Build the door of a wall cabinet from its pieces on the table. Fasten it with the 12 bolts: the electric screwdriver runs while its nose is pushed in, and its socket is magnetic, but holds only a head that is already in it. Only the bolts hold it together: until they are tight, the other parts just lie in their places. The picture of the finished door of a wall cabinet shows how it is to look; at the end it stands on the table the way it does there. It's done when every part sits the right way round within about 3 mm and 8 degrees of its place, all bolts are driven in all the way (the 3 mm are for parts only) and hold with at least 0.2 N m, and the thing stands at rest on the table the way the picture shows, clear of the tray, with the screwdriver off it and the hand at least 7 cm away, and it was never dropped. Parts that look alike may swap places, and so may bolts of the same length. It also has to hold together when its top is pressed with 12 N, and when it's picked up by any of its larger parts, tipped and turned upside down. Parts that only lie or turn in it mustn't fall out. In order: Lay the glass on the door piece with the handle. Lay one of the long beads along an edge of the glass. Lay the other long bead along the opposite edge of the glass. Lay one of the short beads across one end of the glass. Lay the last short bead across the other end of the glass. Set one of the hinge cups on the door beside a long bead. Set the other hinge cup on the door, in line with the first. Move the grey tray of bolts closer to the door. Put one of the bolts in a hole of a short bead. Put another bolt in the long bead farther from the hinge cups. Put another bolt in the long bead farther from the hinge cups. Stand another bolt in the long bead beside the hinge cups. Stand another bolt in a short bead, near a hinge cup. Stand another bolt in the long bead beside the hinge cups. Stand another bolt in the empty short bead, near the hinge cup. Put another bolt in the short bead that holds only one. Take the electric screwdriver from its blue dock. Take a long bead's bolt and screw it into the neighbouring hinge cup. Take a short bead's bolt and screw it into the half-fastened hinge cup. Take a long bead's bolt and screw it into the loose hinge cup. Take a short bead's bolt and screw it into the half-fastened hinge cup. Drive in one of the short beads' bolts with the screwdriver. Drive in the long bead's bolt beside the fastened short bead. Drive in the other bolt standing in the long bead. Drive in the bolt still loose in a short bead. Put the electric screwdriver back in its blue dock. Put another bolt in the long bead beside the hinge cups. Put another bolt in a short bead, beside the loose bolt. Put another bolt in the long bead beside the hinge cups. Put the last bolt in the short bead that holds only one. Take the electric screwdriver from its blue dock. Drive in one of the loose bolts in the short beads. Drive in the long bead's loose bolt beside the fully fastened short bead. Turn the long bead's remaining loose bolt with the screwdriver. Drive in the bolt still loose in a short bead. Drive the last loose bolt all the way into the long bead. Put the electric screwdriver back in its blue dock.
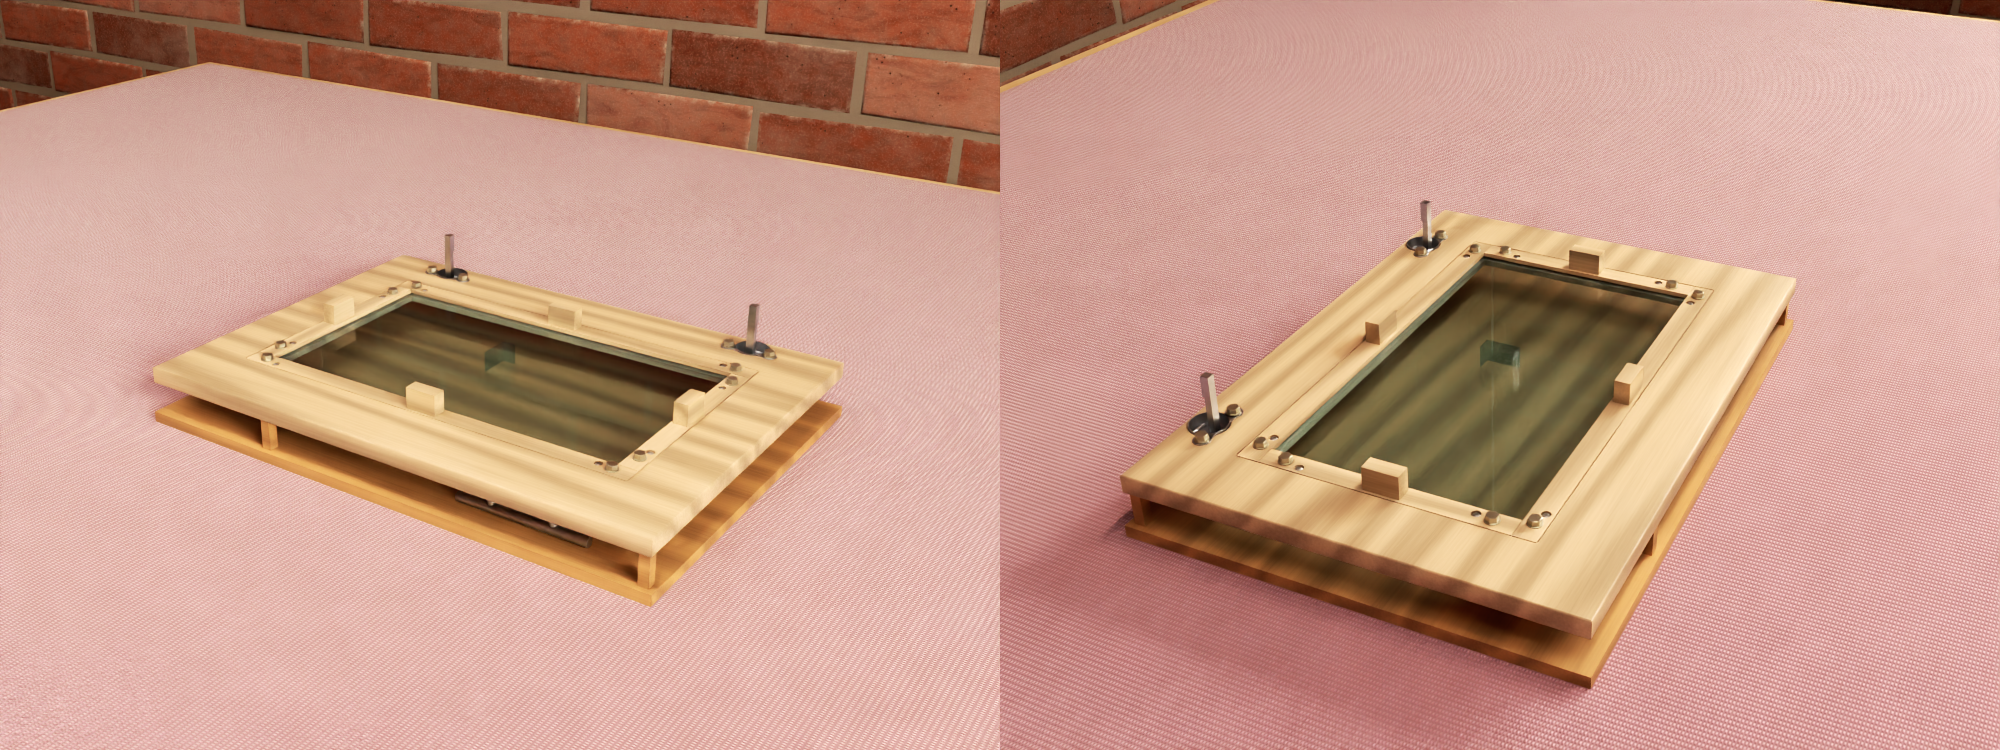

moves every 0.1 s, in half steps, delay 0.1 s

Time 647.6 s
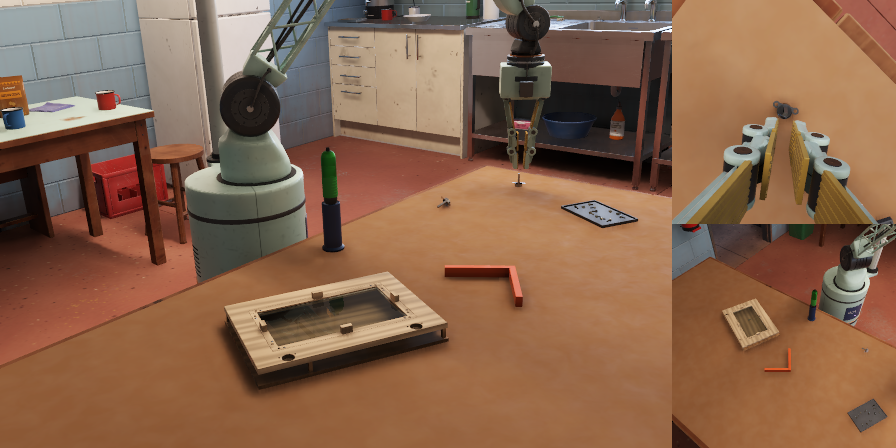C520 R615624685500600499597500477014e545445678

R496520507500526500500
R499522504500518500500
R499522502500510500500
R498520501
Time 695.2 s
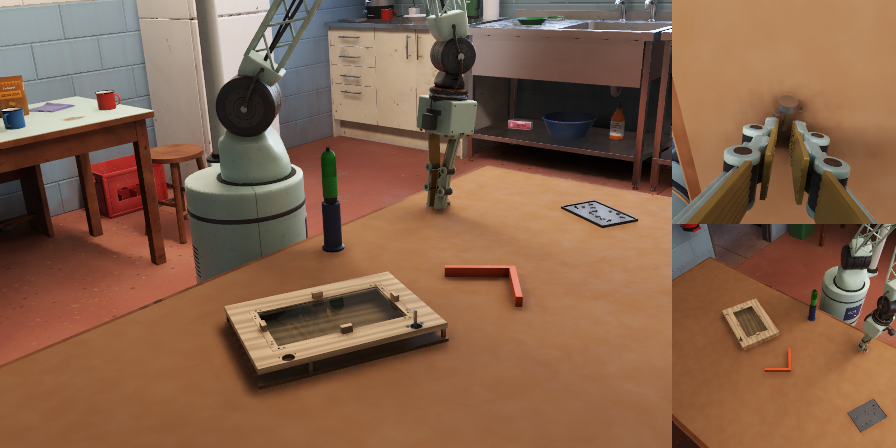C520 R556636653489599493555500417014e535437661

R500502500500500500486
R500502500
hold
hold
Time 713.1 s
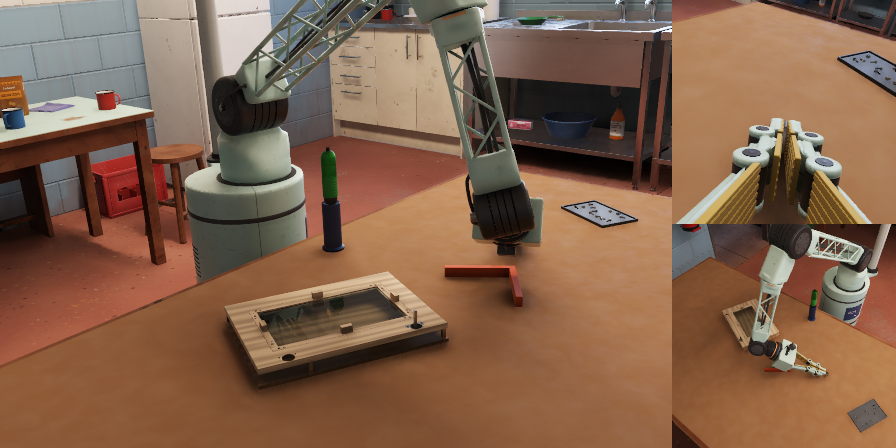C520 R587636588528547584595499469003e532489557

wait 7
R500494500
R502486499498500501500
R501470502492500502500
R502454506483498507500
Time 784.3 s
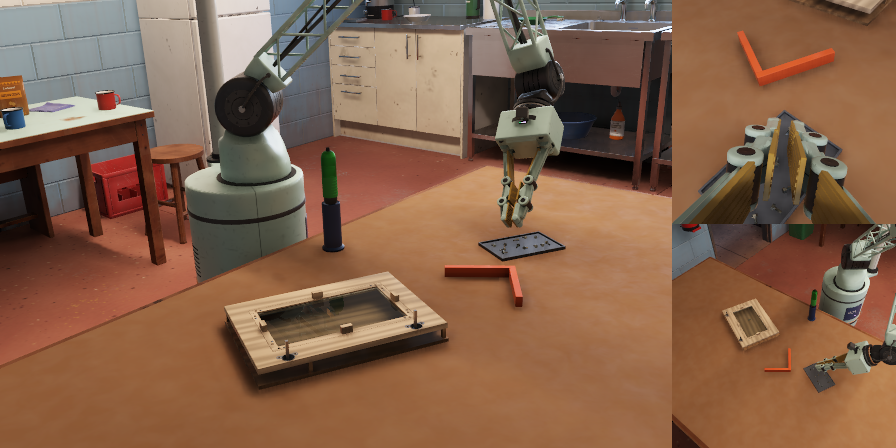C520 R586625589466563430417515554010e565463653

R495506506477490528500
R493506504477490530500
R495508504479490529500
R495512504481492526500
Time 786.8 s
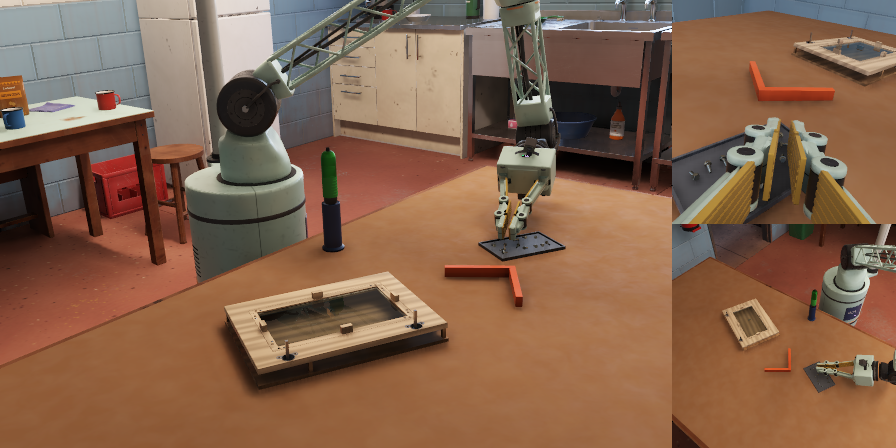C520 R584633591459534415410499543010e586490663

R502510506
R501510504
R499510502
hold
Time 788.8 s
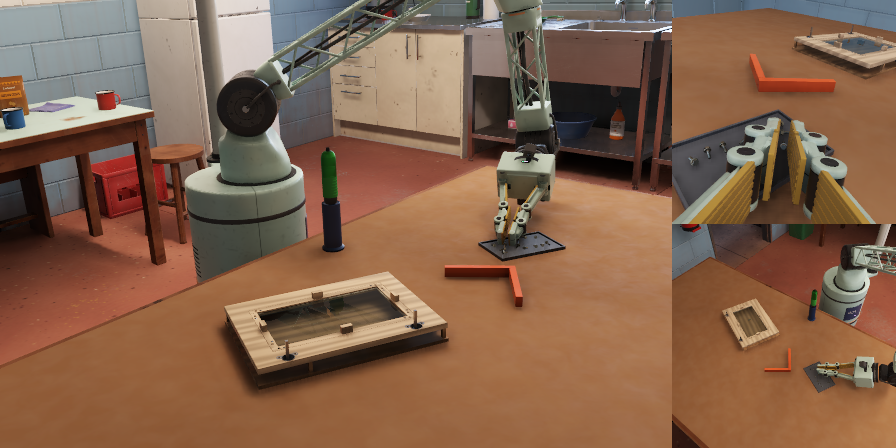C520 R584636591459534415410499543010e588493664

R501500502
hold
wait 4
R499502498
hold
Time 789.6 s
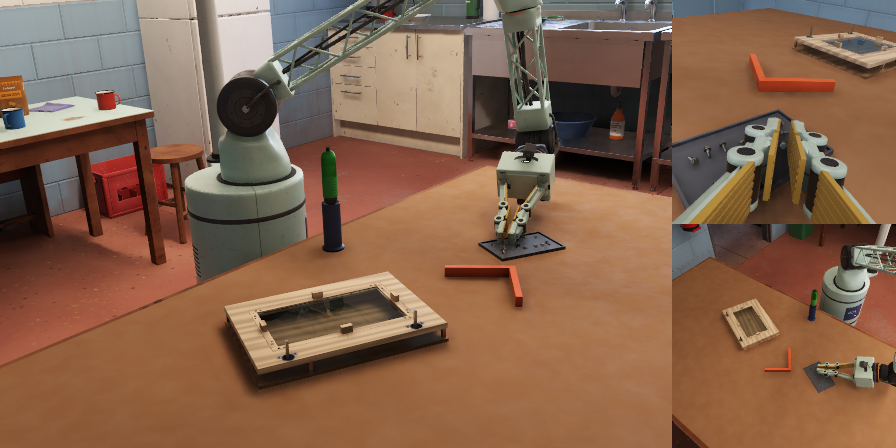C520 R584636592459534415410499543010e588493664

hold
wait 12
R498498499
R497498497
hold
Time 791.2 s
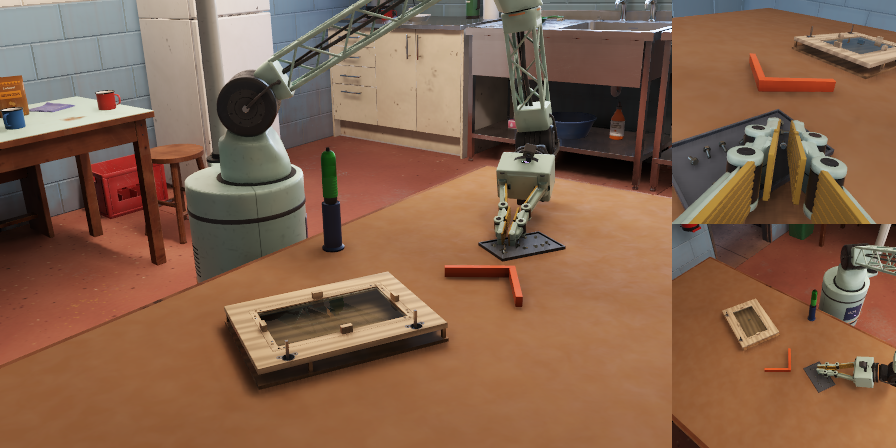C520 R584636591459534415410499543010e588493664

hold
hold
R500500500500500500490
hold
hold
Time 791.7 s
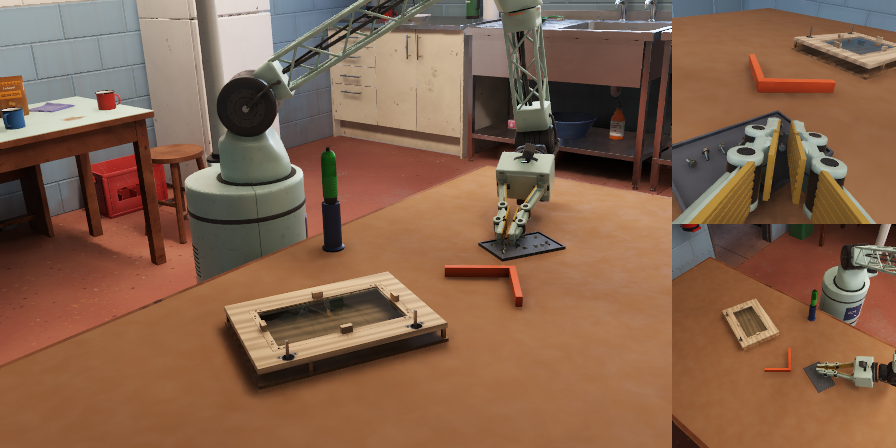C520 R584636591459534415410499543006e588493664

hold
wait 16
R500496500
R500488500
R497478497501502496500
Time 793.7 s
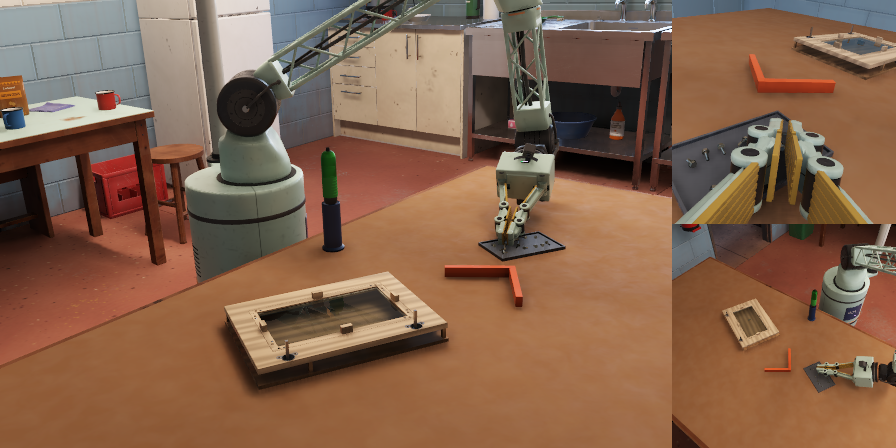C520 R584636591459534415410499543005e587492664

R488468489501504489500
R480466481503508482500
R473472472505510474500
R468480468505514467500
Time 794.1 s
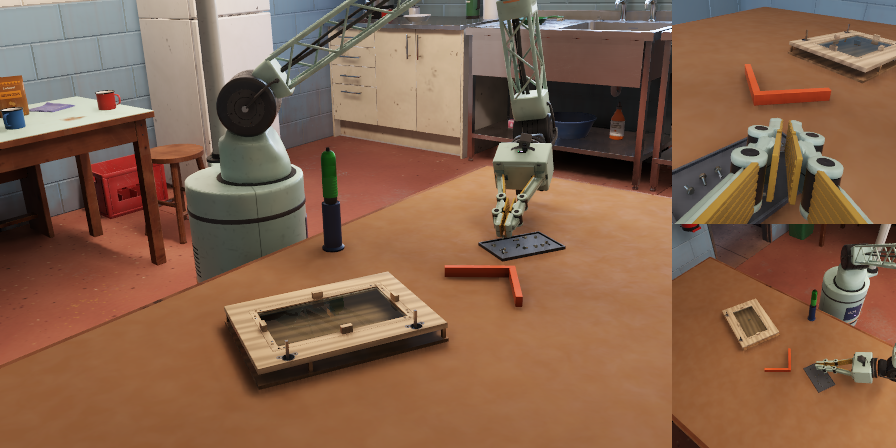C520 R582630589460537416411506545005e582484661

R465482465504514465500
R465480465505516467500
R465480465507516467500
R465482465507518467500
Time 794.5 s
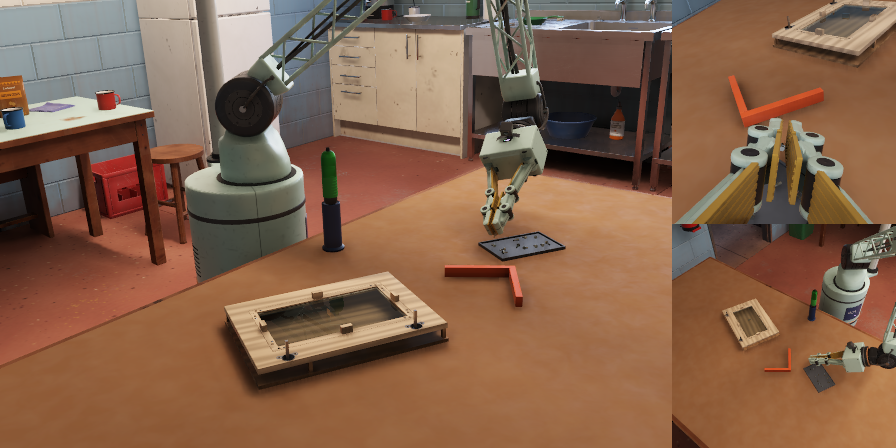C520 R575626581463549421420526554005e571470652

R463484465507518467500
R463486465507520469500
R463486465508520471500
R465488465508520471500
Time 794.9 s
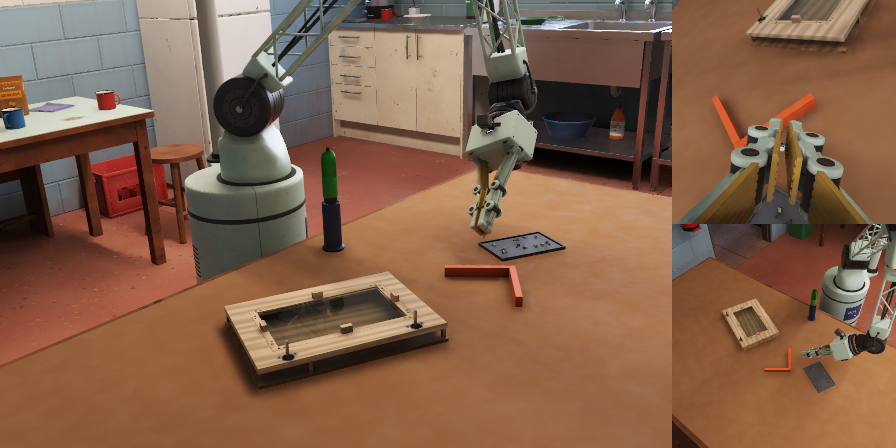C520 R567622574467561428436541565005e558458642

R467488466506522471500
R465488466506522471500
R463488465509522472500
R460488464509524472500
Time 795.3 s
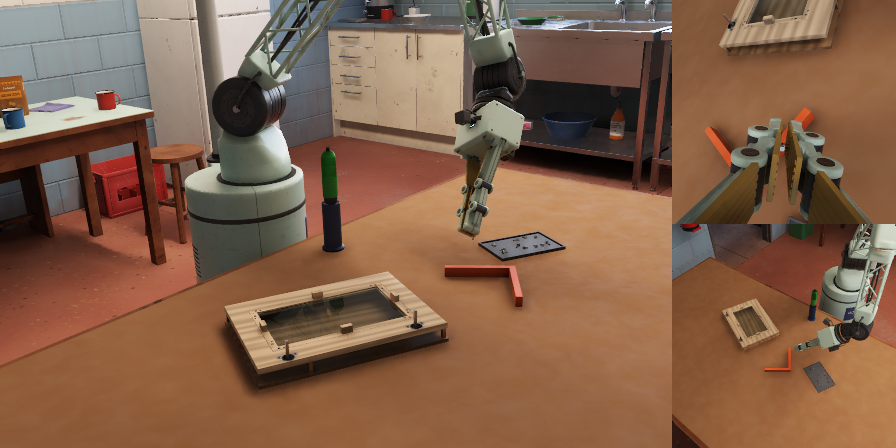C520 R560620566471571437458550576005e545448633

R461488466509524472500
R463488465509524474500
R465490465509526474500
R467494464509526474500
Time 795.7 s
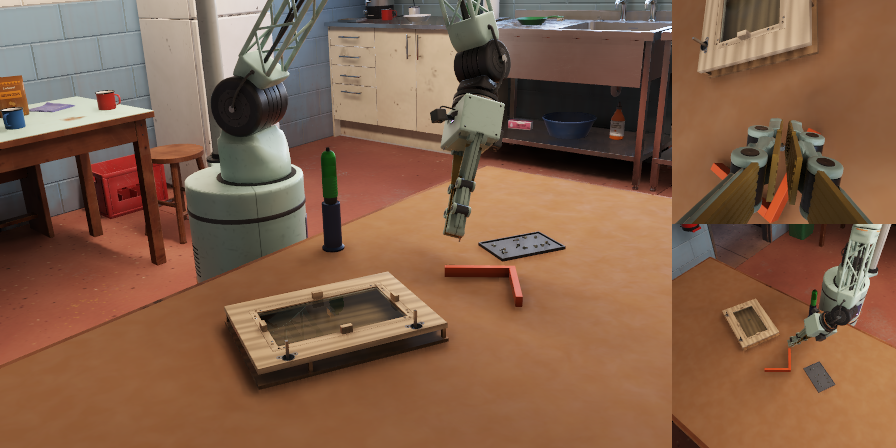C520 R551617558476581446482551584005e529440625

R467496464510526476500
R467496466510528478500
R465496466512528478500
R461496466510528478500
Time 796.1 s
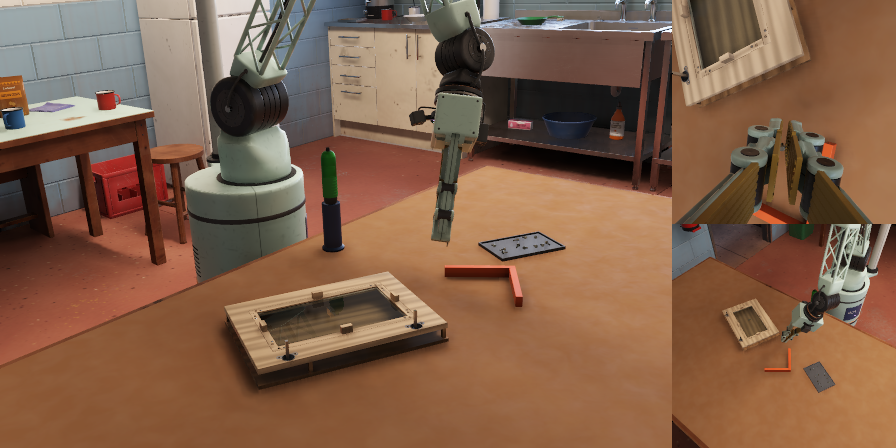C520 R544616551481588457509545589005e517435617

R460498464511528480500
R463498465511528482500
R463500465513530482500
R465500465513530482500
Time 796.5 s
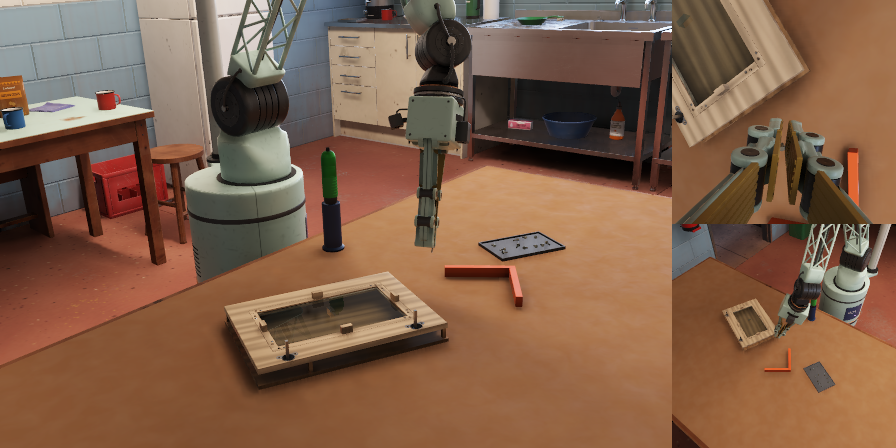C520 R535616542488595470537532587005e502432608

R464498463512530484500
R465498465513530486500
R463500467514530485500
R462504469515530487500
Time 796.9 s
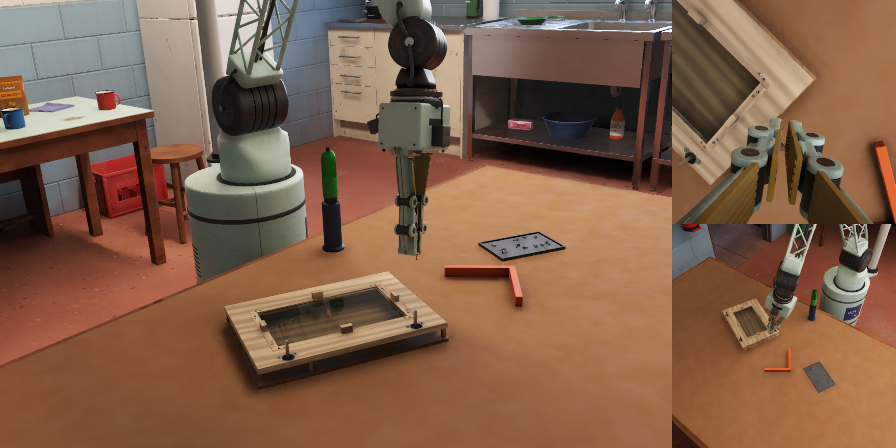C520 R528616536494598480557520580005e495432602

R463506467515532487500
R467508466514530490500
R471512471512524492500
R479514479508518493500
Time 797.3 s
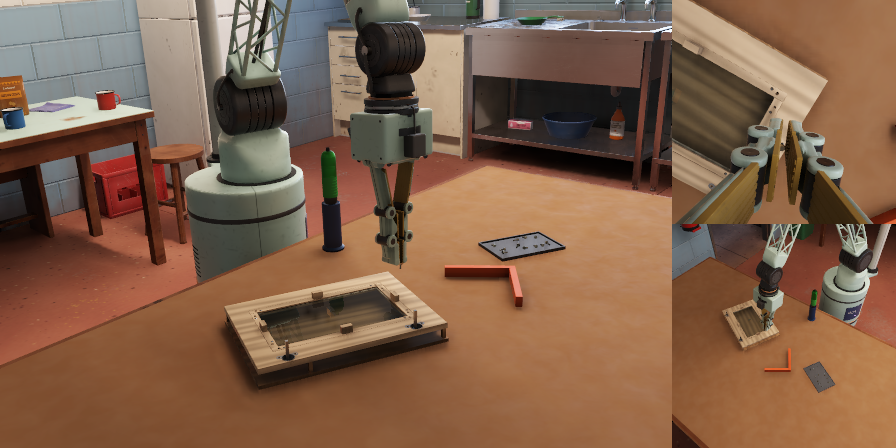C520 R519617528501600494577503564005e486435591

R488514489503510497500
R497512497
hold
hold
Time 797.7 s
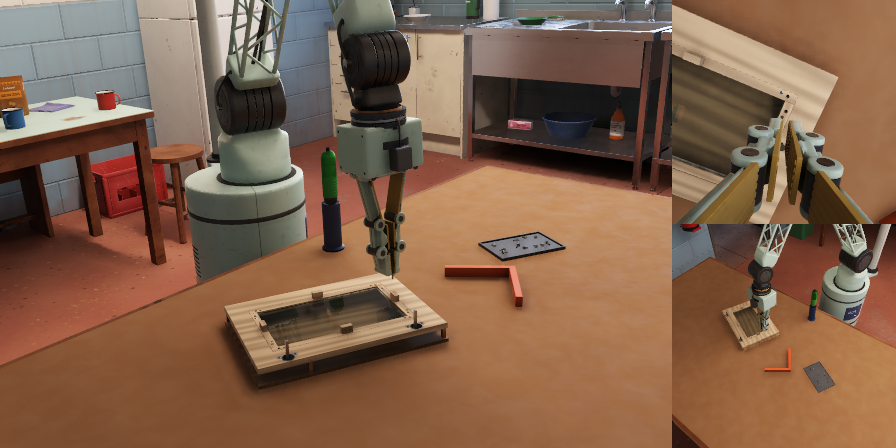C520 R517620526503600497581499559005e485437588

hold
hold
R500500500502500499500
hold
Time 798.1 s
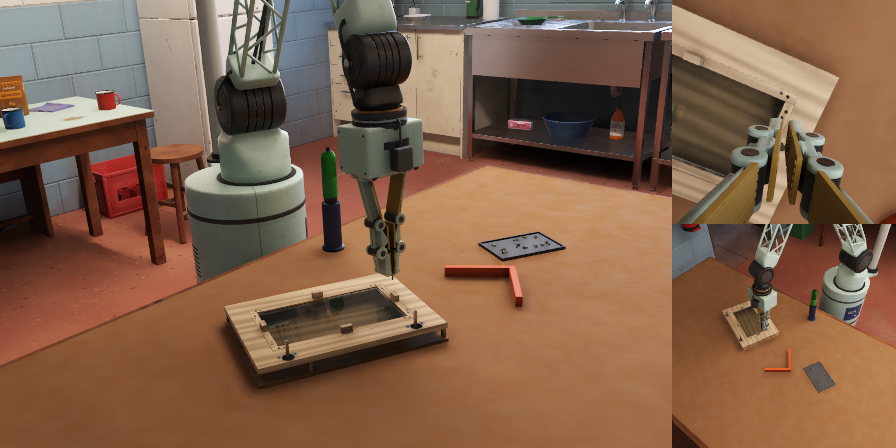C520 R517620526503600497581500559005e486437588

hold
hold
hold
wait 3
R494504508
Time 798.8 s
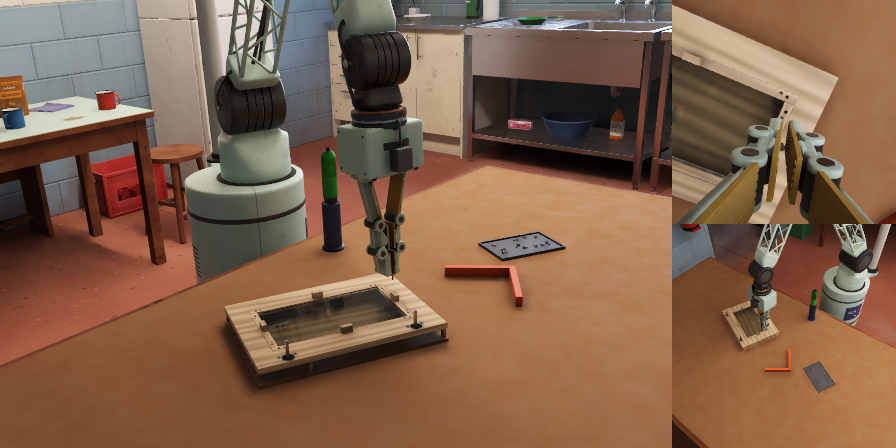C520 R517620526503600497581499559005e485437588

R486508517
R482510524
R481512528500502500500
R489520520
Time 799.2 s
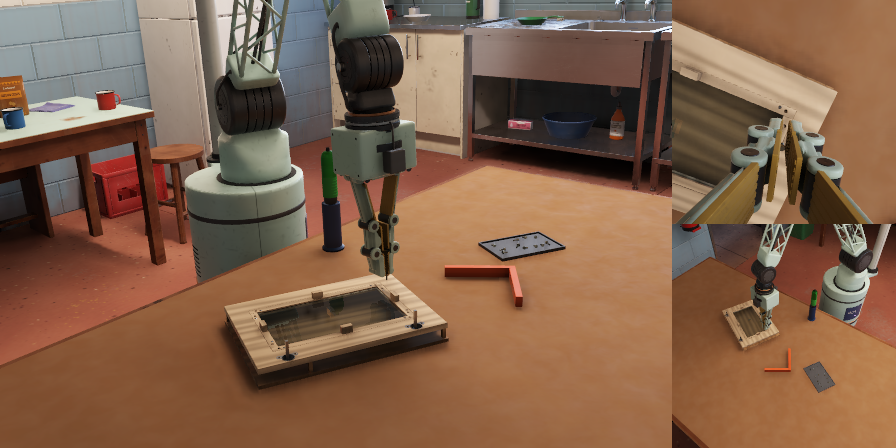C520 R514621530503600497581499559005e485436588

R494526508
R498522501
R500512500
R502508499
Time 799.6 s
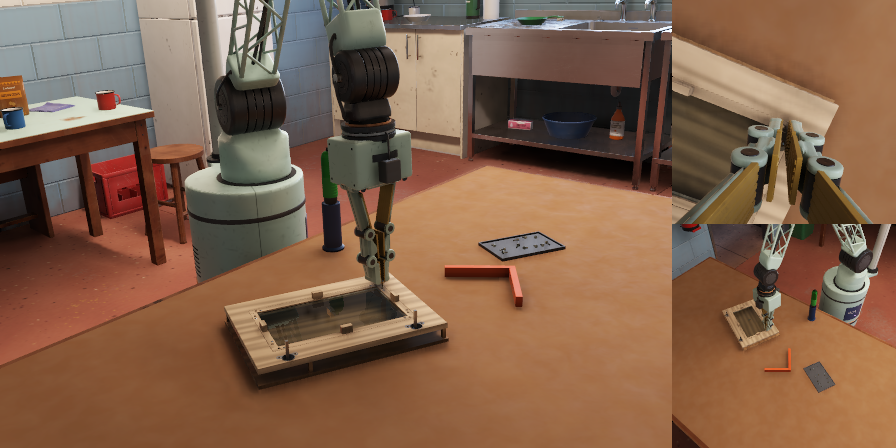C520 R513626531503600497581499558005e485438586

R500508500
R499506498
R499504498
R500502500
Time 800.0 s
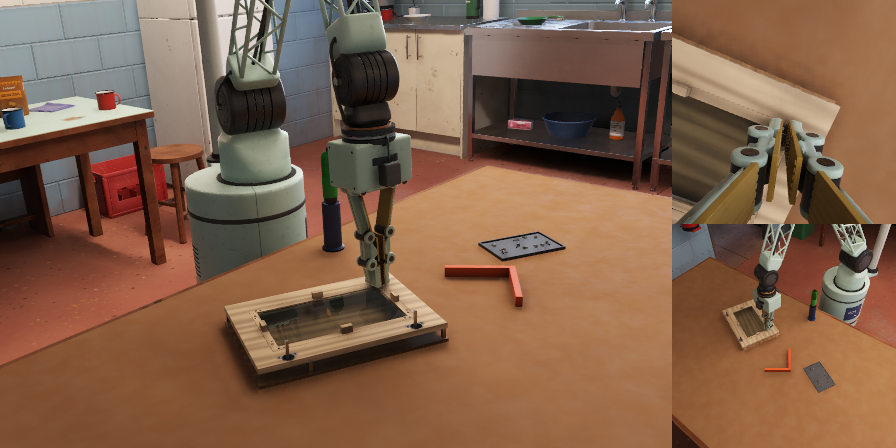C520 R513627531503600497581499558005e486439585

R500502500
hold
hold
hold
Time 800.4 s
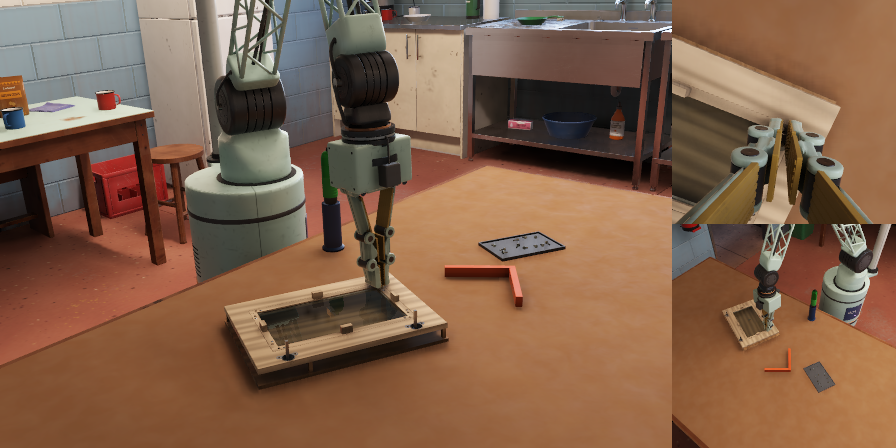C520 R513627531503600497581499558005e486439585

hold
hold
hold
R500502500500500500514
R500502500500500500505
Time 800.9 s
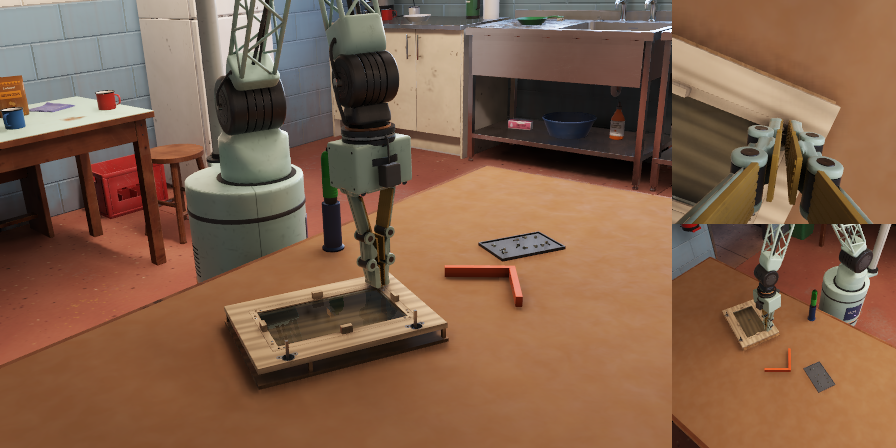C520 R513627531503600497581499558005e486439585

hold
R498500501
hold
hold
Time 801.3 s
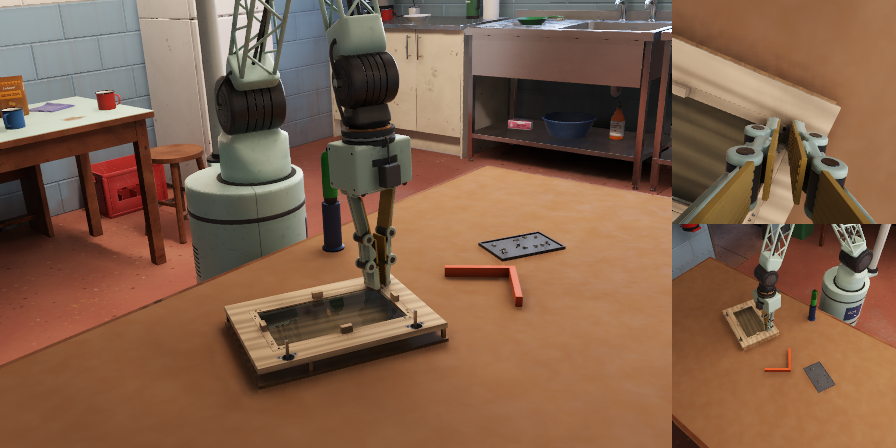C520 R513628532503600497581499558011e486439585

hold
R502496499
R502490499
R502478499
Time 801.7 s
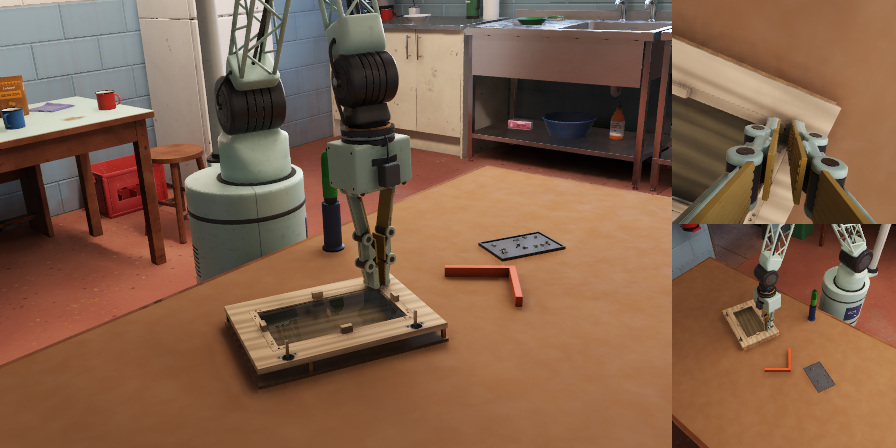C520 R513627531503600497581499558011e486438586

R503468497
R513464488
R522470475
R521480473
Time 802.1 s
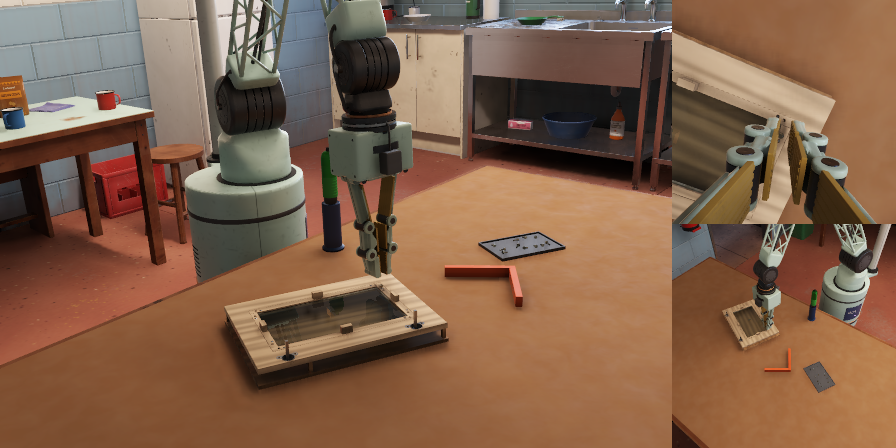C520 R514621530503600497581499558011e484436589

R516490477
R507496488
R503500495
hold
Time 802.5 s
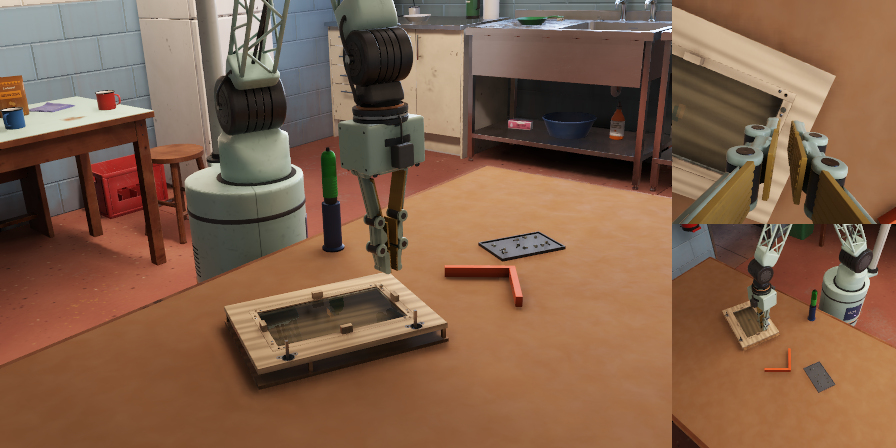C520 R518618526503600498581499559011e485436589

hold
hold
hold
hold
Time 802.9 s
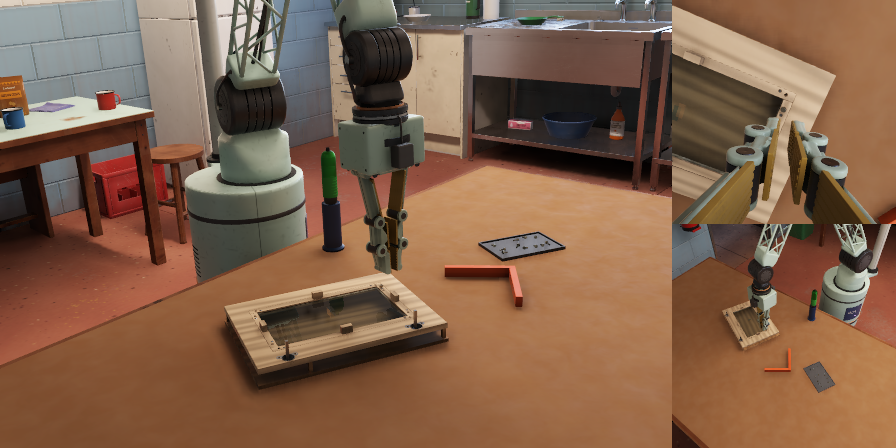C520 R518618526503600497581499558011e485436589

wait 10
R501496502
R504492505504500501500
R518492520512502505500
R533496534521504508500
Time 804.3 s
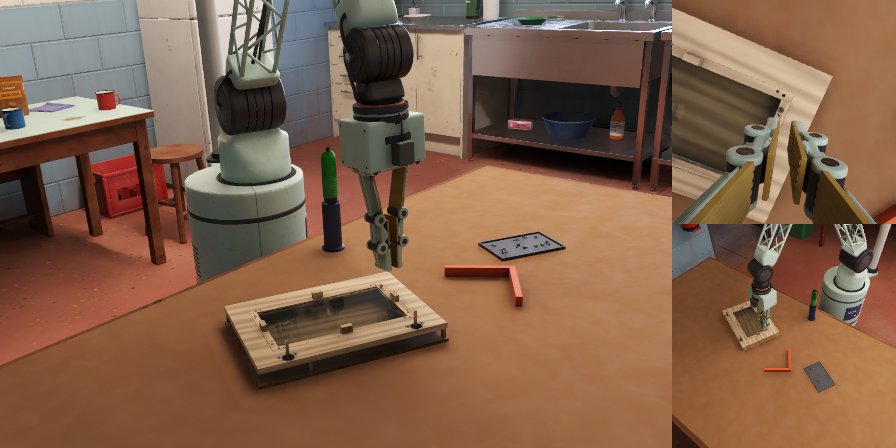C520 R519617528502600501582498558011e486436589

R549502546526506511500
R557508554533506513500
R565512558536506515500
R567512558536506515500
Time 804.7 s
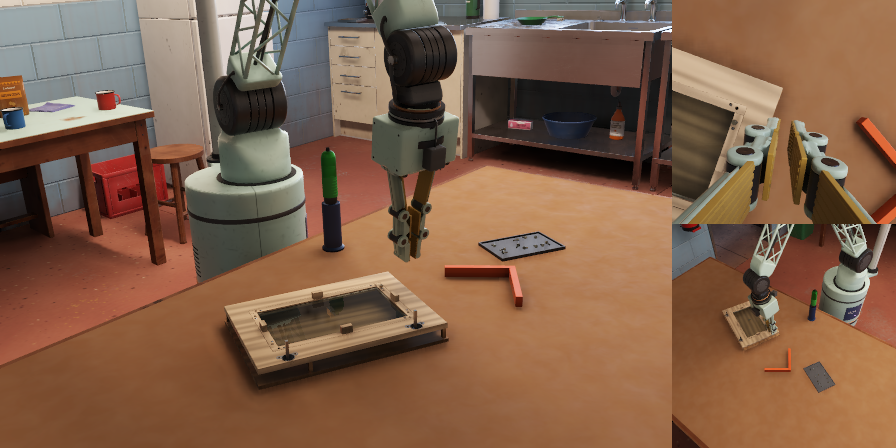C520 R531618538492597522584495553011e498443584

R567510559537508514500
R567514559537508514500
R563516559537508514500
R561516559537506514500
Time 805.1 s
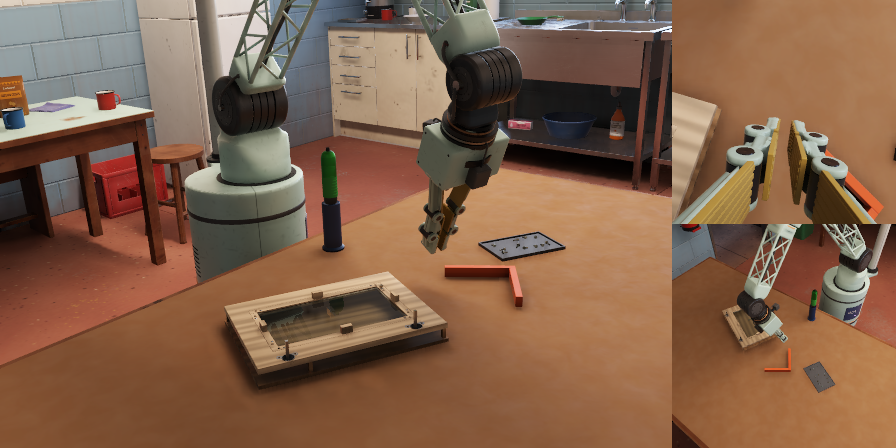C520 R543620549484589542587493548011e509452578

R559514558537506514500
R561510557538508516500
R561510557536508517500
R562512557537508518500
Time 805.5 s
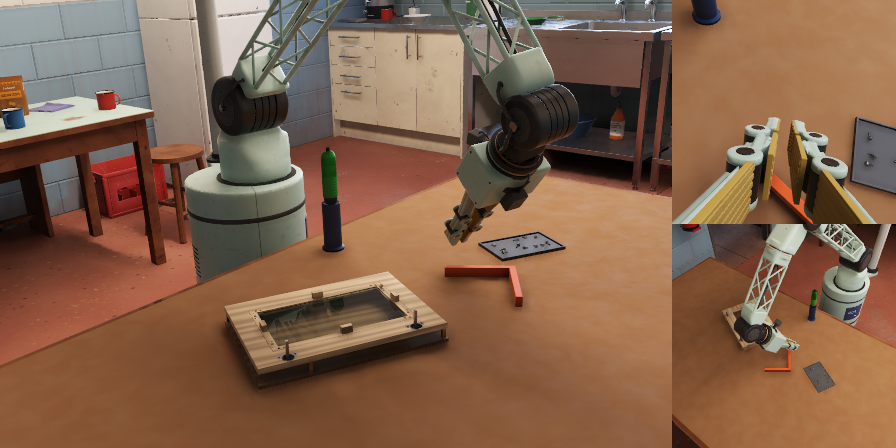C520 R558622563474572565590494542011e528473569

R562512557539508518500
R564514556539506518500
R562518557536506517500
R561522557534506517500
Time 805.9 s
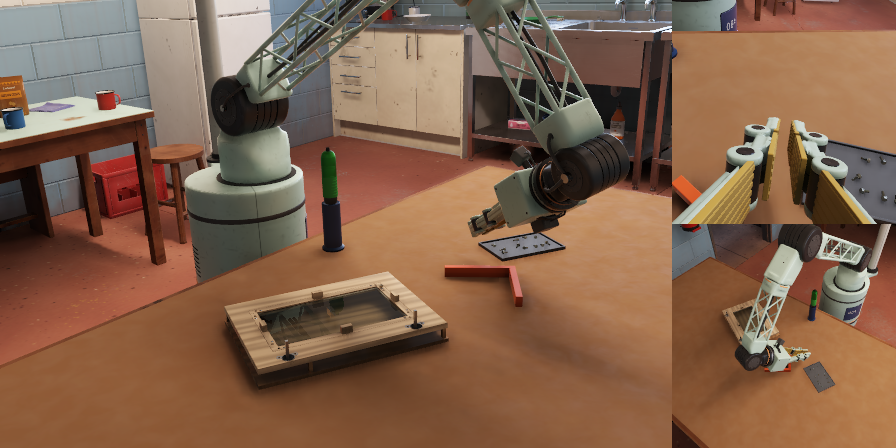C520 R571625575468550580592497539011e544493564

R546526545529506514500
R532532532522506510500
R516530518514506504500
R509526510
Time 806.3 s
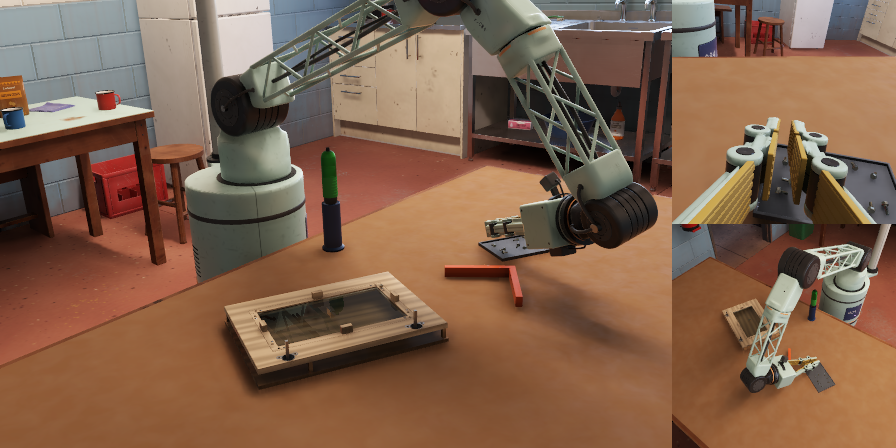C520 R579631582466535587593499537011e553510562

R501514504
hold
hold
hold
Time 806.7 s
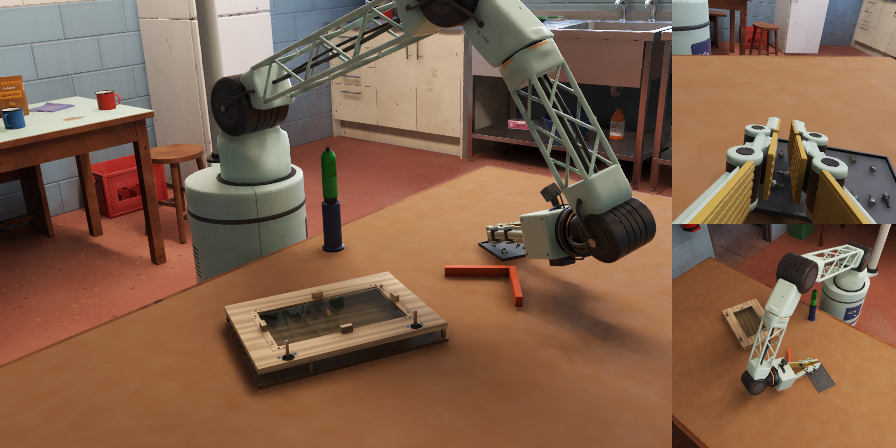C520 R579633582467534588593499535011e553511561

R500500500500500500500
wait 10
R500504500
R500508500
R500512500
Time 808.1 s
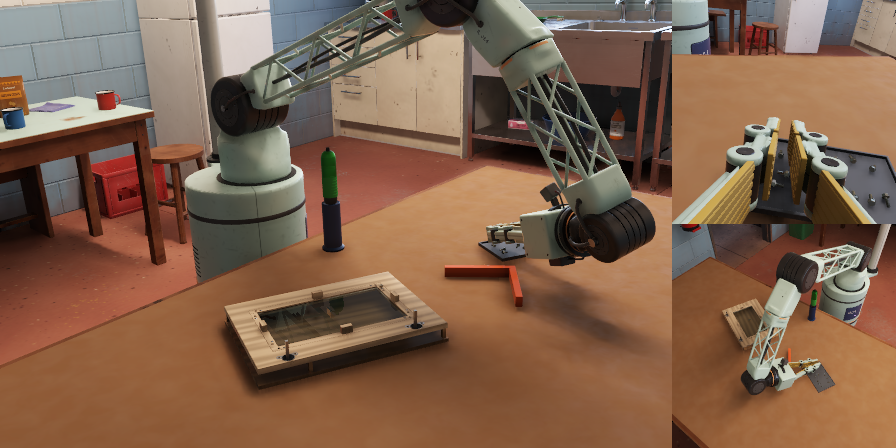C520 R579633582467534588593499535011e554512561

R501514502
R501512502
R500508500
R498504501
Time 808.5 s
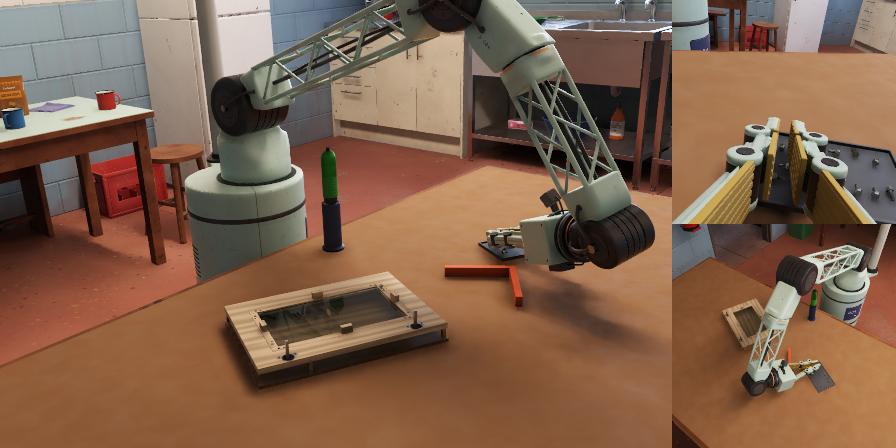C520 R579636583467534588593499536011e554514560

hold
hold
R500502500
hold
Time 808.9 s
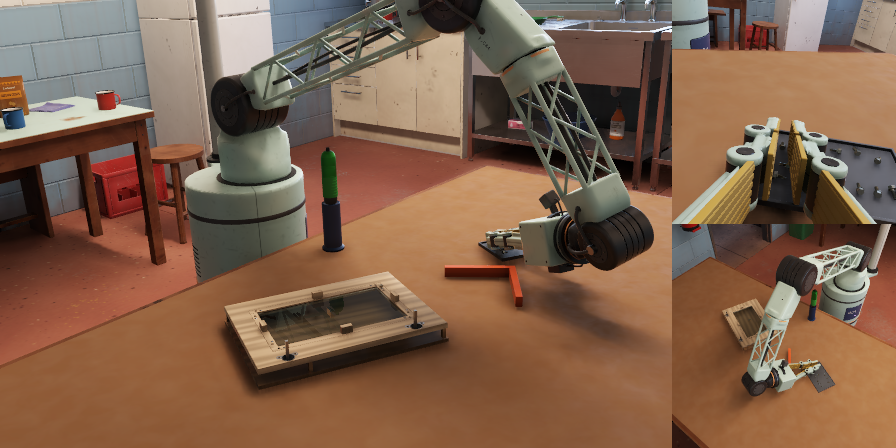C520 R579636583467534588594499535011e554514560

hold
hold
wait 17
R501500502
hold
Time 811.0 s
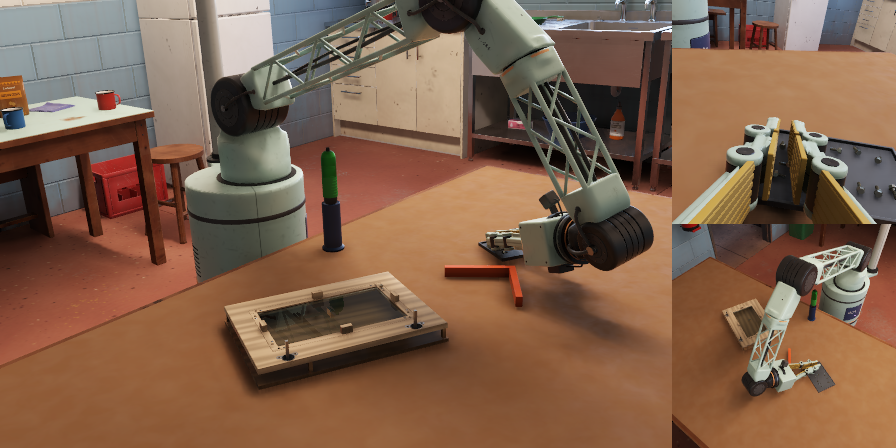C520 R578636583467534588593499535011e554514560

R501498502
hold
hold
hold
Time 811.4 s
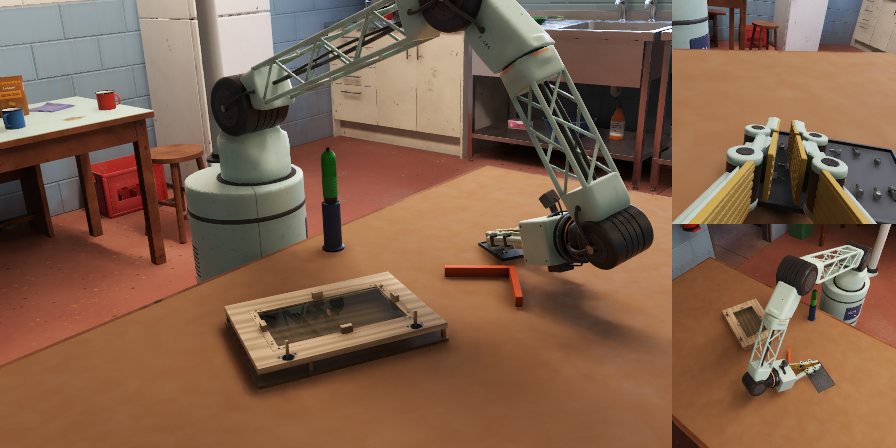C520 R579636583467534588593499535011e554514560

R500500500500500500489
hold
hold
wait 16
R498496501
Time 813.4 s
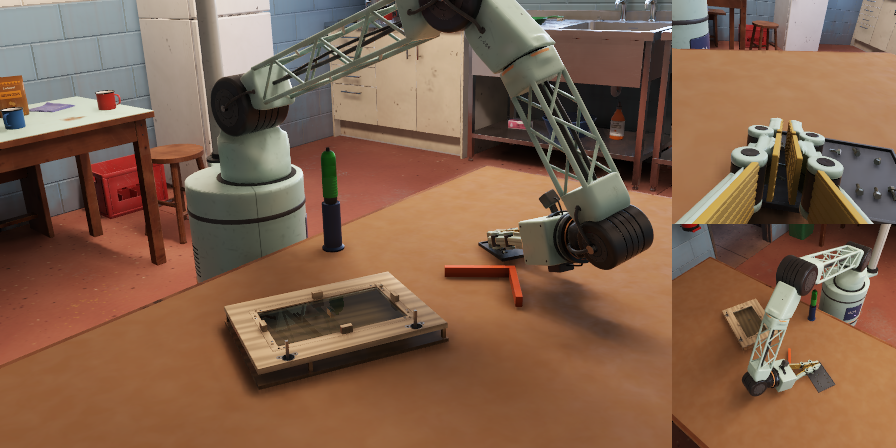C520 R579636583467534588593499535005e554514560

R498488501
R492474494496500499500
R480460483489500497500
R464456469479502494500
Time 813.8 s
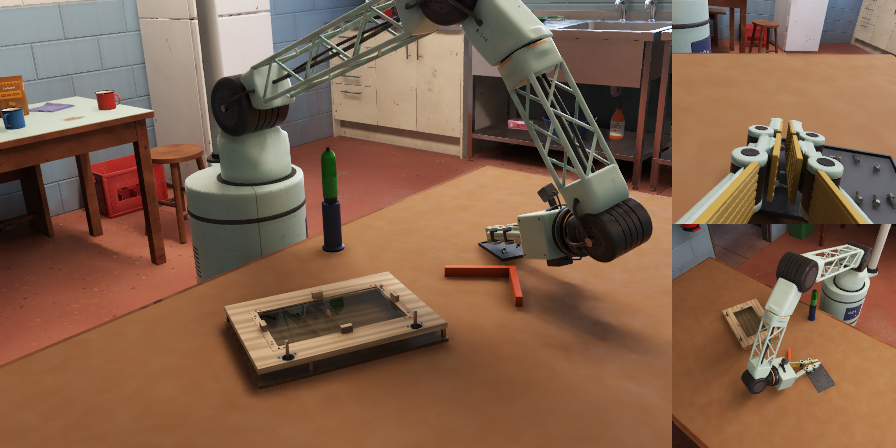C520 R577631582468537587594499535005e551507561

R445460456471502492500
R432466447464502492500
R430472445460500493500
R432474445460498493500
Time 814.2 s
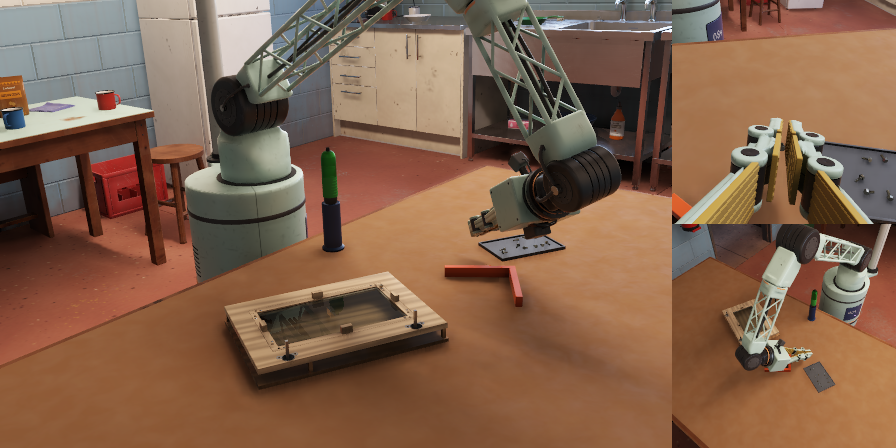C520 R563624571474558577595501531005e535484564

R436476446460498493500
R436474446460500493500
R434476444460500493500
R433480442460500493500
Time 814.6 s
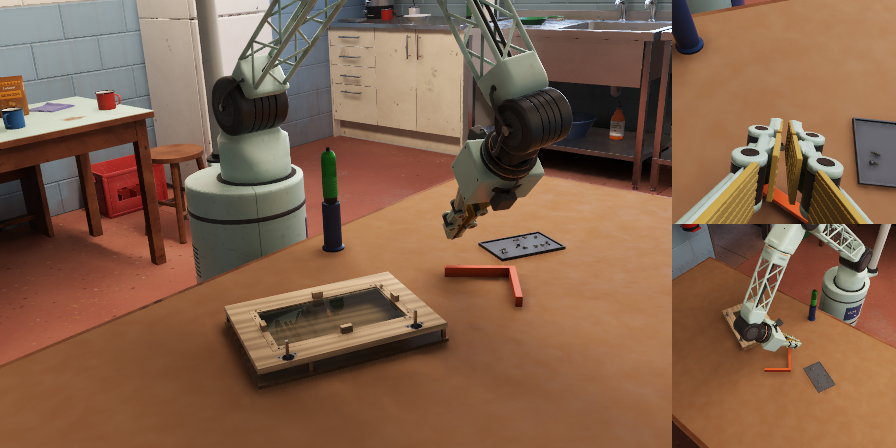C520 R551619561479575562596503529005e523468569

R435484442460502493500
R438488443460502491500
R438490443460502491500
R436494444460502491500
